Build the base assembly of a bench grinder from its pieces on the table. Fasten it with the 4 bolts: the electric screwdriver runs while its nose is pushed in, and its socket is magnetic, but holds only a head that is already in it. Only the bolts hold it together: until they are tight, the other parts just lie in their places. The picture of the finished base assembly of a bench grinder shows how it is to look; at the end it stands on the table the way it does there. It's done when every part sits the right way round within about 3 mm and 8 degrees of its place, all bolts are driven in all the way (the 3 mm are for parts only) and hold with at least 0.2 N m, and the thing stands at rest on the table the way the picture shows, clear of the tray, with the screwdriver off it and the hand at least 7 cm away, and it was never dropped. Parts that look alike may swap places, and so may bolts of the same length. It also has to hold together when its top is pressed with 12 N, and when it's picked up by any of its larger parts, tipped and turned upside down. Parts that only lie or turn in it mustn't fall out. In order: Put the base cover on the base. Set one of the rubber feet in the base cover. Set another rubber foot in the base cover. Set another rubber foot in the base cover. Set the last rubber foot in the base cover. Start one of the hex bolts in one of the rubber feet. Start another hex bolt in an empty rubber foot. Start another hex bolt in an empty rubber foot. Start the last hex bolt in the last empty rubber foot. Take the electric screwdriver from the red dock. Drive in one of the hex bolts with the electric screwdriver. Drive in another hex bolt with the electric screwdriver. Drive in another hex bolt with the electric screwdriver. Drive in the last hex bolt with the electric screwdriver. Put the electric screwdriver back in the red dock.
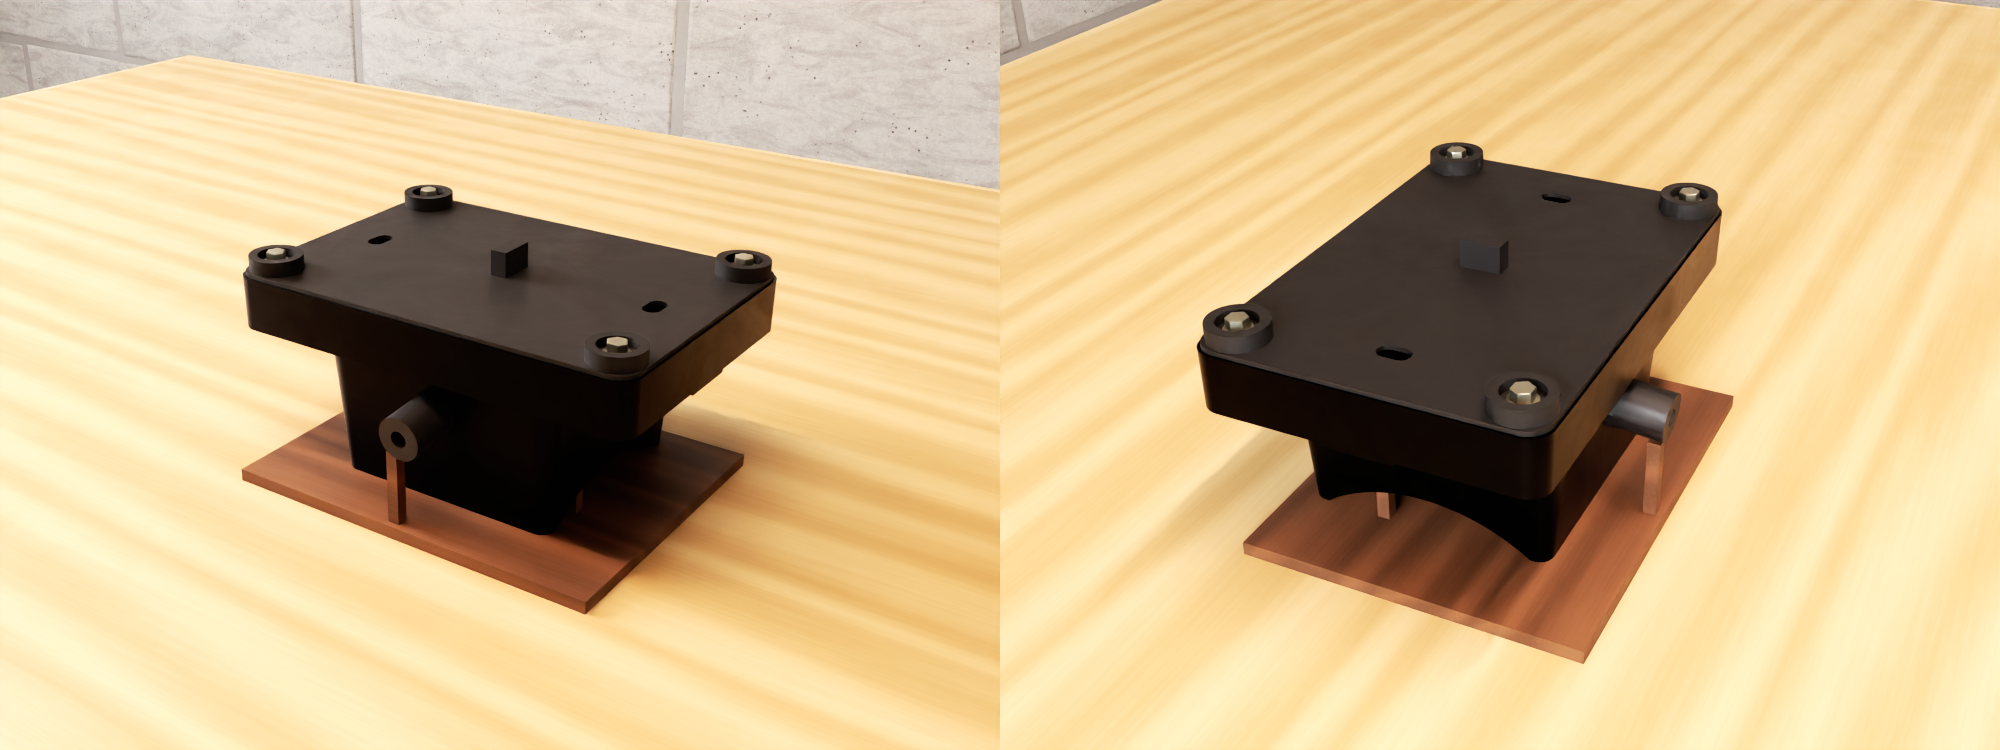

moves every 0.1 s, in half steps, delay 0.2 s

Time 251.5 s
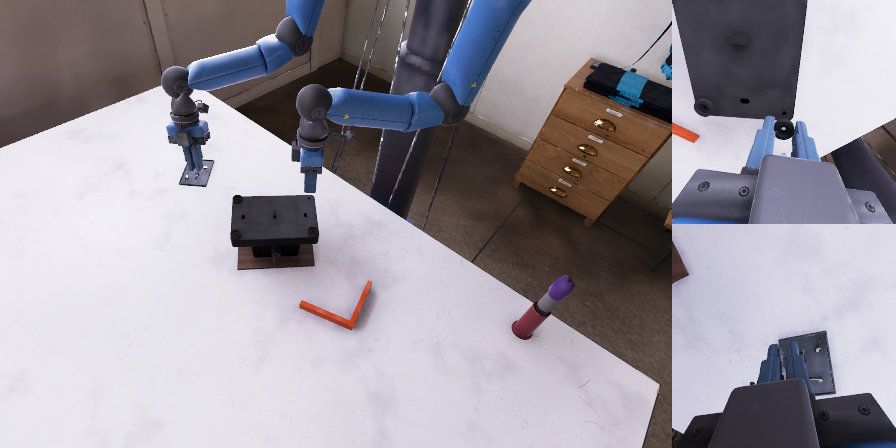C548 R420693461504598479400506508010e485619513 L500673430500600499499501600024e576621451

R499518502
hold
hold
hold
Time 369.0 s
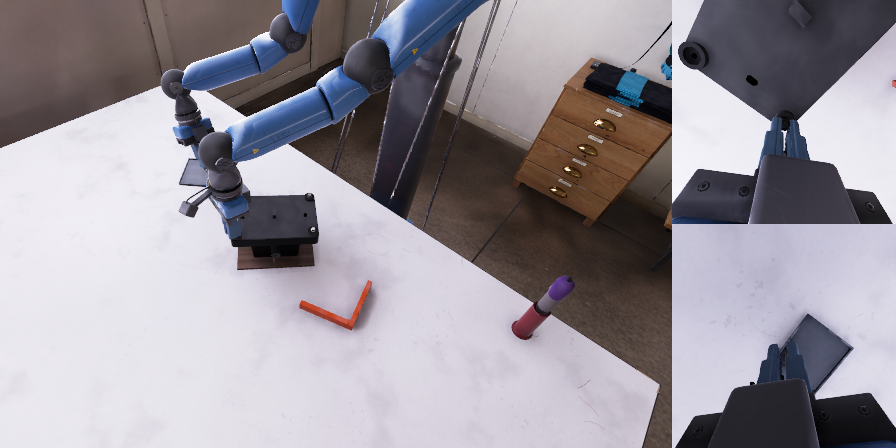C548 R425700474524594476430500429010e481618515 L457681395500600500559500419008e524590426

hold
hold
hold
hold
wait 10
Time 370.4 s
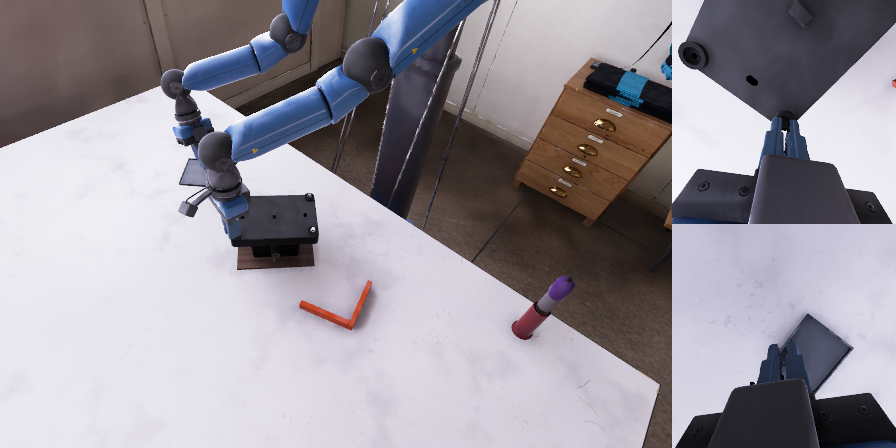C548 R425700474524594476430500429010e481618515 L457680395500600500559500419007e524590426

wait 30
R500500500 L498494499500500500515
R500506500 L498494499500500500510
R498512499
R498518499500498500500
R500520500
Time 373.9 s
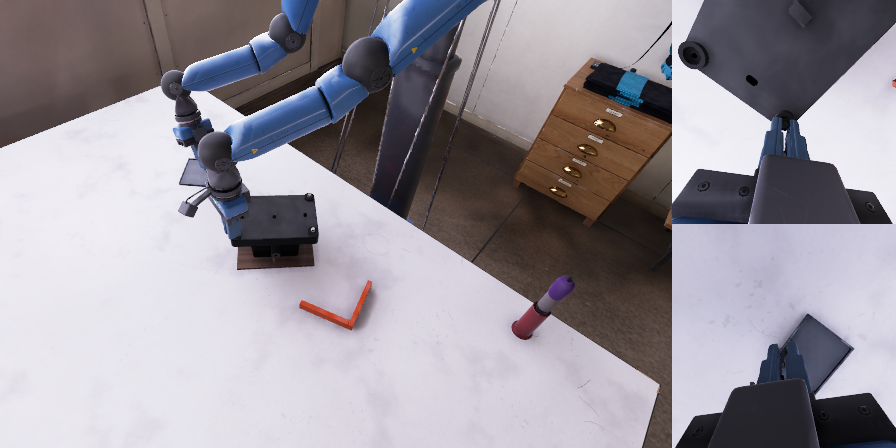C548 R424701474525594476430500429010e480618515 L457680395500600500559500419008e524590426

R500518500
R498512499
R499506497
R499502497
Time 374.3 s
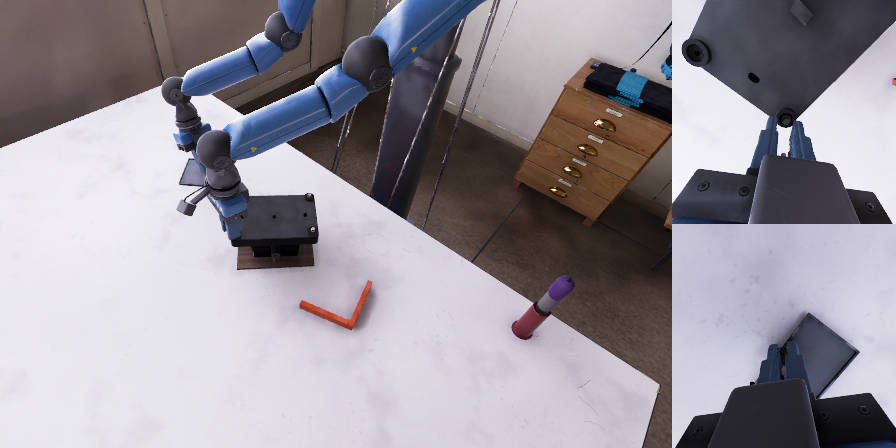C548 R424705474525594476431500428010e478617514 L457680395500600500559500419017e524589426

hold
R500502500
R500502500500500500490
hold
hold
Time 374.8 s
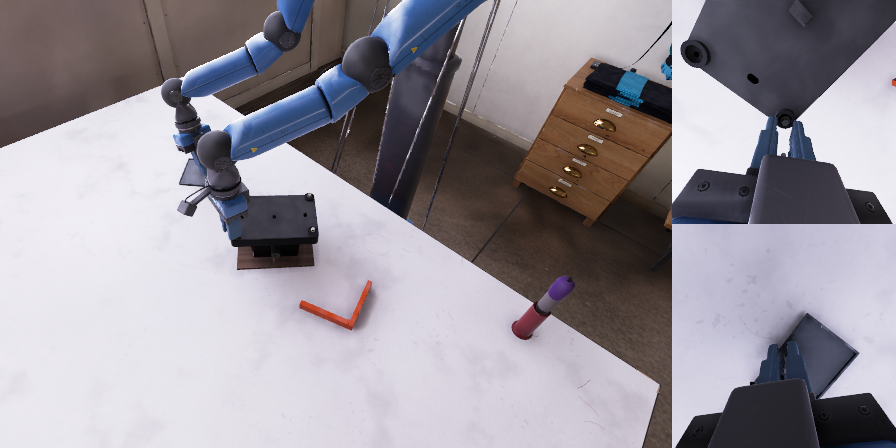C548 R424706473525594477431500428010e477616514 L457680395500600500559500419017e524589426

L500500500
hold
hold
hold
hold
